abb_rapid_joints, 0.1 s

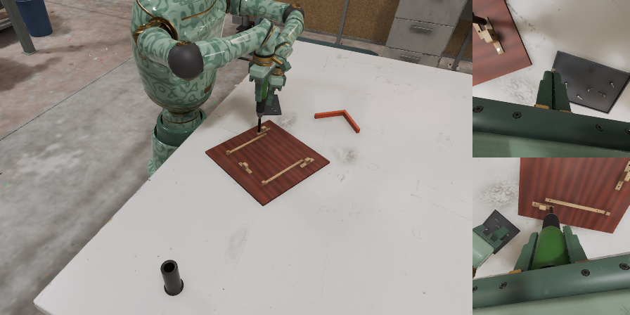R joints 120 39 -99 115 135 -104 107, 462 -149 179, -1 0 -100, -1 -100 0, 36. L joints 95 18 -93 104 113 -92 144, 442 -10 62, -7 -17 -98, -52 85 -11, 2. Torso joints 216. Base. Camera 815 -1074 792, -32 66 -68, 90 44 0
T_ROB_R: MoveAbsJ [119.6,39.5,-98.7,114.6,134.8,-104.2,107.4], vmax, fine, tool0;
T_ROB_R: g_MoveTo 36.4;
T_ROB_L: MoveAbsJ [95.5,18.1,-92.6,103.5,113.4,-92.1,143.7], vmax, fine, tool0;
T_ROB_L: g_MoveTo 1.6;
Set_torso [215.9];
Set_base [0.0,0.0,0.0];

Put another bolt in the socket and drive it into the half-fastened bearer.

T_ROB_R: MoveAbsJ [118.9,39.4,-98.8,114.4,134.2,-103.9,107.2], vmax, fine, tool0;
T_ROB_R: g_MoveTo 0.8;
T_ROB_L: MoveAbsJ [89.2,21.0,-86.8,99.3,113.2,-81.3,147.9], vmax, fine, tool0;
T_ROB_L: g_MoveTo 0.0;
Set_base [0.0,0.1,0.0];
